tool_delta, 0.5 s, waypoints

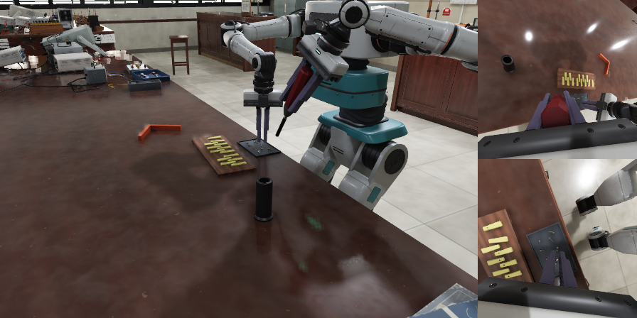R 80 452 1201, 0 100 0, 100 0 -7, 10. L 130 251 925, -46 85 27, -45 -48 75, 33. Base. Camera 489, 0 40 91, 100 0 0

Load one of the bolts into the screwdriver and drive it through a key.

R501499507500500503501 L500500499500500500467 B500500500
